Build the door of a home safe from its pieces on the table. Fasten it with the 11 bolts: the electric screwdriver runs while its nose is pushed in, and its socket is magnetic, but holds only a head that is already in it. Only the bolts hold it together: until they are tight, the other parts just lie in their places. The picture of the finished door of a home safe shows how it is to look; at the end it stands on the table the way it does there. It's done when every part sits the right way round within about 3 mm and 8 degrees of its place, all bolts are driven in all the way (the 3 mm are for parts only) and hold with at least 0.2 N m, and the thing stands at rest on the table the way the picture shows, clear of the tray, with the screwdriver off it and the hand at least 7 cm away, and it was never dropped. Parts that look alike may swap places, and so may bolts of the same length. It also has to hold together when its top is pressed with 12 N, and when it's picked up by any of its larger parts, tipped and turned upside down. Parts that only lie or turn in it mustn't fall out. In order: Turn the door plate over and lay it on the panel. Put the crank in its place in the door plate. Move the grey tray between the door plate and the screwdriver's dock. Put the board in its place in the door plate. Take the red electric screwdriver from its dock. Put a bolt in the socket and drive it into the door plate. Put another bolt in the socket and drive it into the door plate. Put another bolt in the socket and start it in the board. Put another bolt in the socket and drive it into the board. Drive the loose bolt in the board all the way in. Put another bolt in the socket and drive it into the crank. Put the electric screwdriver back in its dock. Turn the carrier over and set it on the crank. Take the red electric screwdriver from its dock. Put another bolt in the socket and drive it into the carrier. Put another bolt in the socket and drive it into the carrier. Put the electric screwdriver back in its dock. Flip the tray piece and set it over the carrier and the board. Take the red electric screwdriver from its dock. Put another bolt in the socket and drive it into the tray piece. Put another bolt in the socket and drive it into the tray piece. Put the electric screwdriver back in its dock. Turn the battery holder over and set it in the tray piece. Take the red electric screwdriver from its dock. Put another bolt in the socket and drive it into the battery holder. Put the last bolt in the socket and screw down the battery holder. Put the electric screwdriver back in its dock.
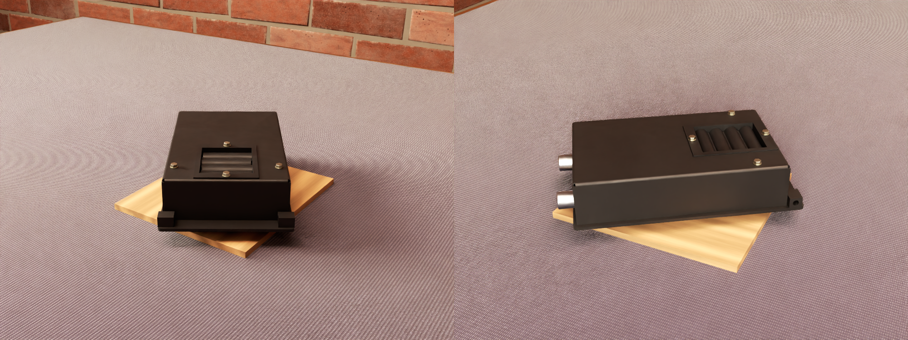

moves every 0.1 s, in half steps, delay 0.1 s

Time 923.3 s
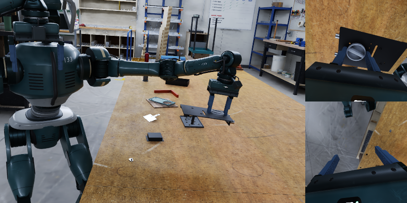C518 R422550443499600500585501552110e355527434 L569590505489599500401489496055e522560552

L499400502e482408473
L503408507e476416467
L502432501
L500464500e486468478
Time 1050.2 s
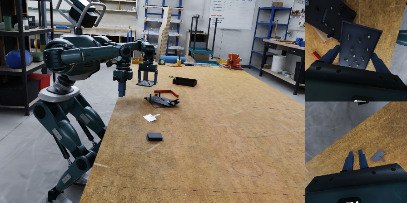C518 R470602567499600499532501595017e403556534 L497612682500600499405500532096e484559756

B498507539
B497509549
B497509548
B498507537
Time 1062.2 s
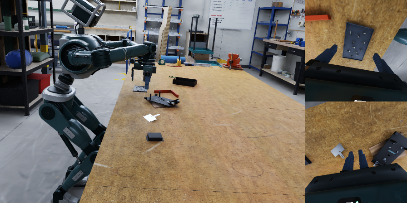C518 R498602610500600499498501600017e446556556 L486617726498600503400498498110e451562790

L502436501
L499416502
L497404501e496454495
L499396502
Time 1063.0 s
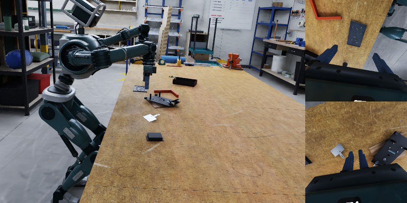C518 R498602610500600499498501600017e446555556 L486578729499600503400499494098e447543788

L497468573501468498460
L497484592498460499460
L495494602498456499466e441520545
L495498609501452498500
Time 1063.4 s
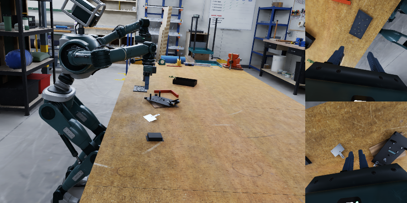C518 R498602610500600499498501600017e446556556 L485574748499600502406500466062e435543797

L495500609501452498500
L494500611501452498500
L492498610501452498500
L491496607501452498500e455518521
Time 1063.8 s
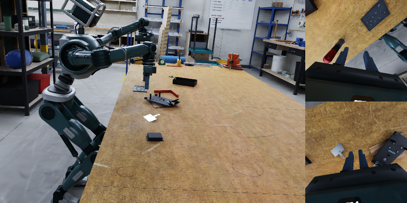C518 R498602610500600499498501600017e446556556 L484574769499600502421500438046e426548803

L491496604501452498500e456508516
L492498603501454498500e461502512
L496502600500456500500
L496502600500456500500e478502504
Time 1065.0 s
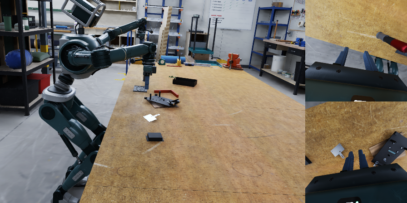C518 R498602610500600499498501600017e446556556 L479575837500600499516499401046e416549806

L500558550503478499500
L501582532503488499500
L503598514
L501604503
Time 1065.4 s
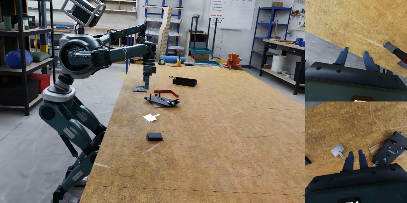C518 R498602610500600499498501600017e446556556 L479589847500600500530500405046e419552806

L500606500
L497600501
L498590499
L499574497
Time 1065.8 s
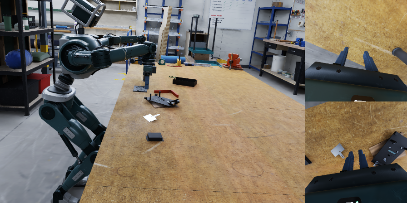C518 R498602610500600499498501600017e446556556 L478612847500600501530501404046e415559808

L503550499
L502526501
hold
L500502500
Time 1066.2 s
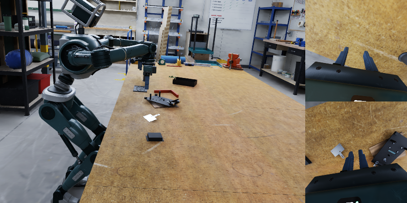C518 R498602610500600499498501600017e446556556 L479621847500600501529501404046e414562809

hold
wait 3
B500502498
B500508492
B499516483
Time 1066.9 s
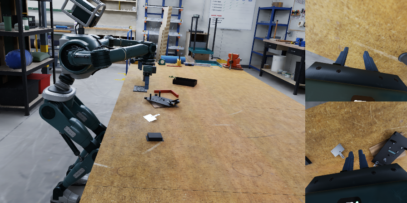C518 R497602610500600499499501600017e445556557 L480621847500600501528501404046e416562810

B499523475
B499527470
B499528470
B499524474
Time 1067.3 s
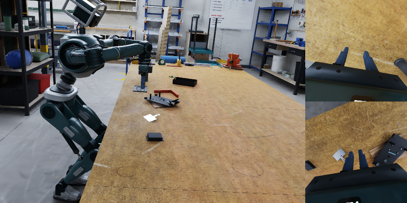C518 R491602612500600499508501600017e435556564 L494622850500600501520501402046e426562818

B499518481
B499509489
B499505494
B498508490
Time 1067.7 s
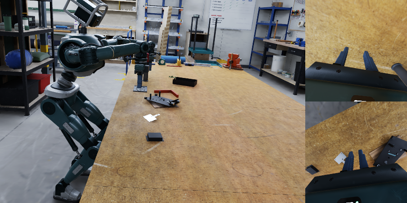C518 R488602613499600499511501599017e430556567 L500622851500600501516501401046e431562821

B497517481
B496525473
B495528469
B495527470
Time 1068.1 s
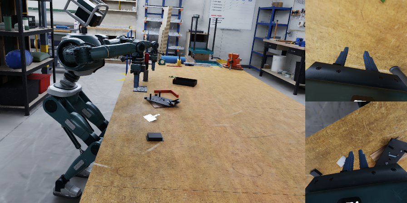C518 R481602616499600499519501598017e420556574 L511622852500600501509501400046e440562827

B496523475
B497516482
B499507491
L499498497 B499505493
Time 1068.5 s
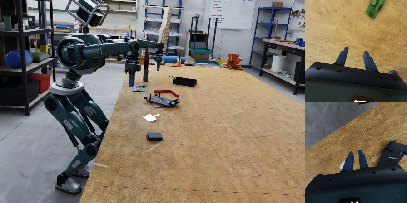C518 R476602618499600499524501597017e412556580 L520622852500600500503500400046e448562831

B496511487
B493520478
B492527471
B491529469
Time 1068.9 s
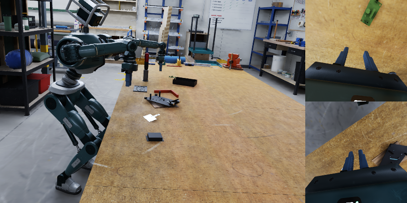C518 R471602620499600499529501596017e407556583 L526622851500600501499501400046e451562834

B492526472
B494519478
B497510487
B498505493
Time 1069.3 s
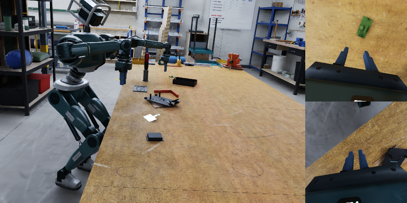C518 R464602624499600499536501593017e396556594 L536622851500600500491500400046e461562839

B496508490
B492516481
B489524472
B487528467
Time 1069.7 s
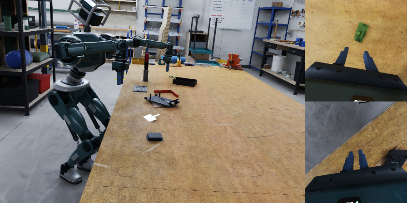C518 R457602627499600499541501591017e388556601 L542622849500600501485501401046e468562842

B488526468
B490521474
B494513484
hold
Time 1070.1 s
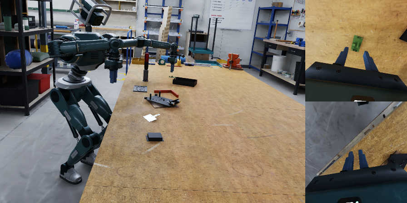C518 R449602632499600499548501588017e379556610 L550622847500600500478501402046e475562845

hold
hold
hold
hold
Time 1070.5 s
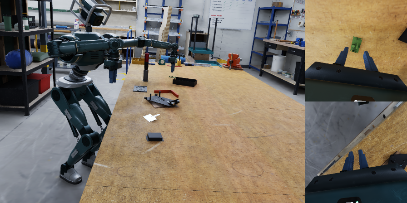C518 R449602632499600499549501587017e377556611 L551622847500600501478501403046e476562846

hold
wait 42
L500506500
L502514501500502500500
L502522504499504502500
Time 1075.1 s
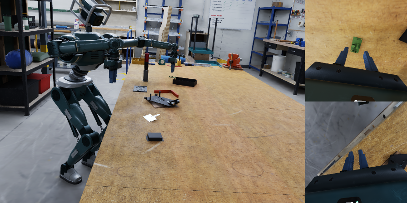C518 R449602632499600499548501587017e377556611 L551623847500600501477501403046e476562846

L502528501
L502528501499502502500
L502520501
L502510501
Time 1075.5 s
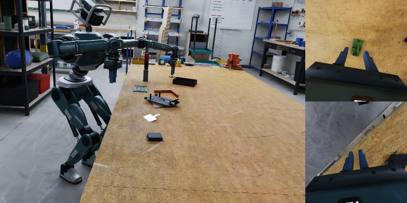C518 R449602632499600499548501587017e377556611 L551628847499600500475500403046e477563844

hold
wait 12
L501502498
L501506498499500497500
L501508498
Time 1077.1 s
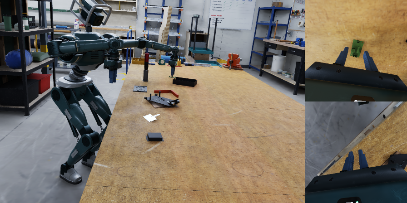C518 R449602632499600499548501587017e377556611 L552629847500600500475500403046e478563844

L498508499498500499500
L499510497
L500510500
L500510500
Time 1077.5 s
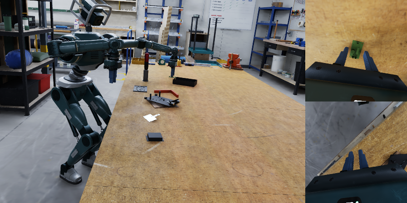C518 R449602632499600499548501587017e377556611 L552631847501600499475499403046e477564844

L500508500
L500508500
L500506500
L500508500
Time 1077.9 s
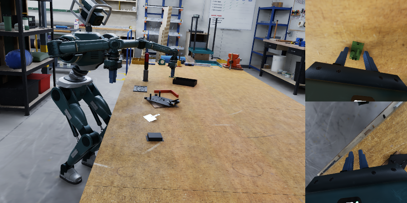C518 R449602632499600499548501587017e377556611 L551633847501600499475499403046e478564844

L500508500
L502506501
hold
L500500500
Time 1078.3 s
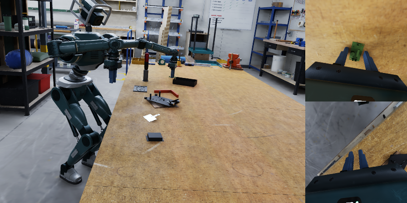C518 R449602632499600499548501587017e377556611 L552634847501600499475499403046e478565844

hold
hold
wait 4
L500502500500500500495
hold
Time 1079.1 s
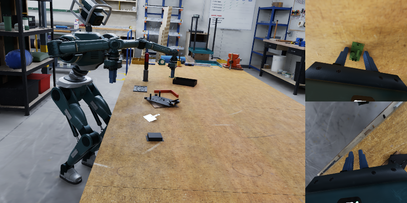C518 R449602632499600499548501587017e377556611 L552634847501600499475499403046e478565844

L500502500500500500495
hold
L501500498500500500495
hold
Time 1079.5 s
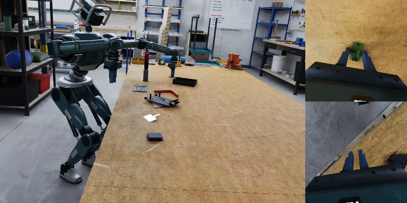C518 R449602632499600499548501587017e377556611 L552634847501600499475500403035e478565844

L500500500498500499495
hold
L500502500500500500495
hold
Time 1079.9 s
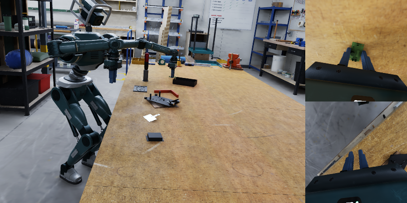C518 R449602632499600499548501587017e377556611 L552634847501600499475499403033e478565844

hold
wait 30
L498498499
L498488499
L500474500
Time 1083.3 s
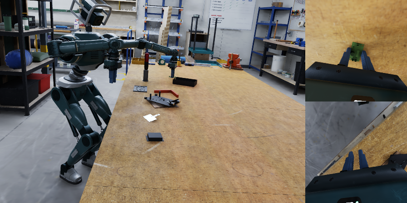C518 R449602632499600499548501587017e377556611 L552634847501600499475499403032e478565844

L501454498
L498442492
L492440476500498500500
L482450455499496502500
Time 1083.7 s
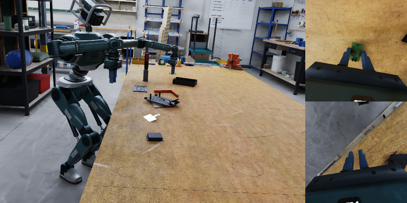C518 R449602632499600499548501587017e377556611 L551623845501600499475499403032e475563846

L474470430499492502500
L468486411502490501500
L464494399500490500500
L462496398499490502500
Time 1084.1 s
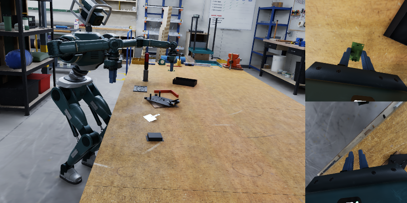C518 R449602632499600499548501587017e377556611 L546618832501600499481500402032e473563849

L463498404499490502500
L464498406499492502500
L463498404499490502500
L464498399499490502500e519484482
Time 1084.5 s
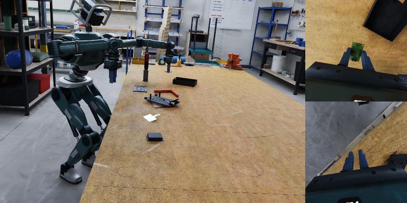C518 R449602632499600499548501587017e378556611 L538617811501600500487500401032e473563848

L467498399500490500500
L467498399500490500500
L465498397499490502500
L464496395497490501500e537476455
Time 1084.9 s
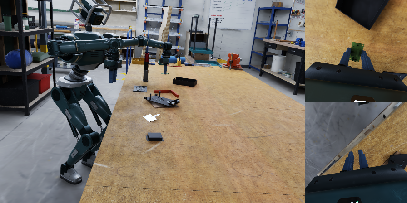C518 R449602632499600499549501587017e377555611 L530616786501600500496500400032e481559841

L464496392498490499500
L464494392500490500500
L465496397499490502500
L465496400499490502500
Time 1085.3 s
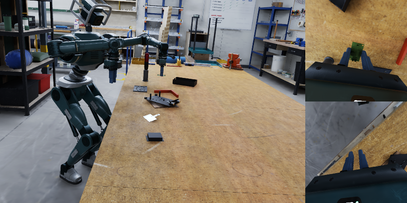C518 R449602632499600499548501587017e377556611 L522615762501600500504500400032e489554828

L464496399500490500500e534476424
L465494397500490500500
L464494395500488500500
L464498395498488499500
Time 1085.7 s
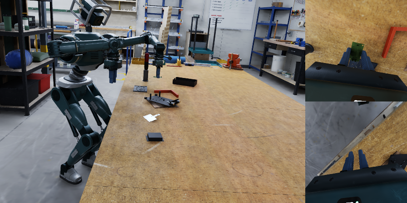C518 R449602632499600499548501587017e378556611 L515614743501600500511500401032e495550815

L463496396498490499500
L465494397499490502500
L469494402500490500500e504488407
L467496406498492499500
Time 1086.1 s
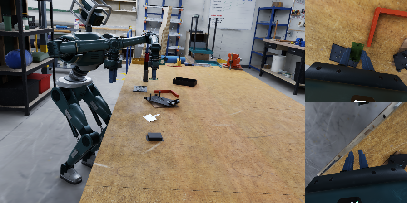C518 R449602632499600499548501587017e378556611 L507613720501600500519500402032e499548794

L463498404498492499500
L461500400500490500500
L460500397500490500500
L463498396498490499500
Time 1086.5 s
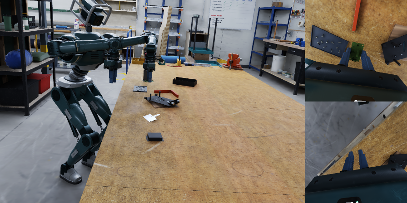C518 R449602632499600499548501587017e377556611 L499613695501600501527501404032e496548767

L465496397498490499500
L465496400500490500500
L470496411500490500500
L477496427498492499500
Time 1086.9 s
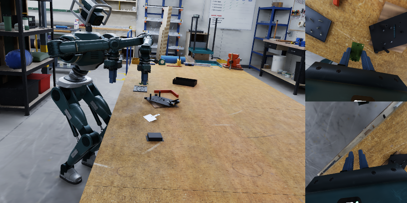C518 R449602632499600499548501587017e377556611 L491612673500600501534501406032e487550746

L486498450
L493498471498498499500
L497500486
L499500497
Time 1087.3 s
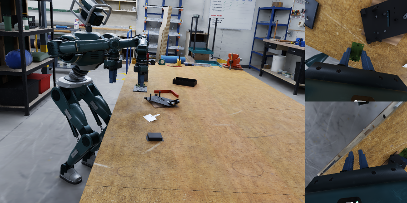C518 R449602632499600499548501587017e377556611 L488612664501600500538500407032e482552738

hold
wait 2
L500500500
B500499501
B502495506
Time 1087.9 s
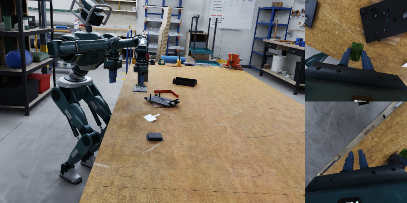C518 R449602632499600499548501587017e378556611 L488612664501600500537500407032e482552739

B506487516
B511479526
B514473533
B515471536
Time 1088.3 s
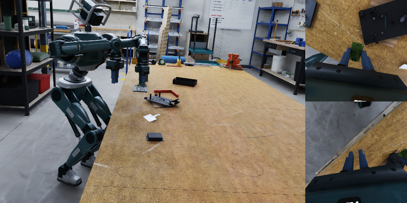C518 R453602629499600499545501589017e383556606 L491612663501600500542500409032e482552737

B514472535
B513474532
B510480525
B506488515
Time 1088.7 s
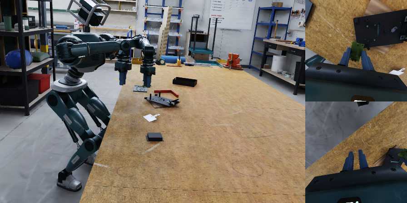C518 R465602623499600499535501594017e397556592 L499612660501600500551500414032e482552734

B502495507
B502495507
B503488514
B506479523
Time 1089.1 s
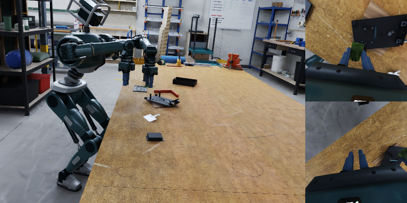C518 R469602622499600499532501595017e403556588 L501612660501600500554500416032e482552733

B508473530
B509470534
B509470534
B509472531
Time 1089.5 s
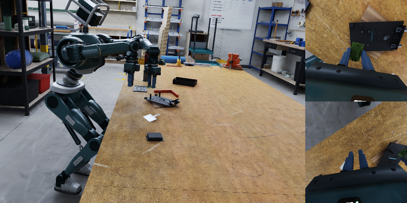C518 R477602618499600499523501597017e413556579 L506612659501600500561500421032e480552730

B507477525
B505485517
B502493508
B500496505
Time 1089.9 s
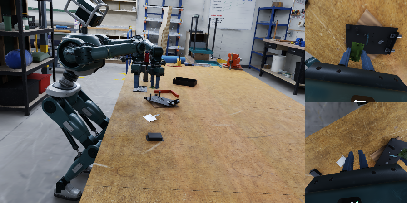C518 R484602614499600499516501599017e424556571 L510612658501600501567500426032e479552726

B500491510
B502483519
B503475527
B503471531
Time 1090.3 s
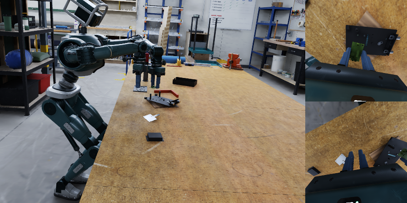C518 R487602614499600499513501599017e428556568 L511612658501600500569500428032e478552725

B504469533
B504470532
B503473529
B502478523
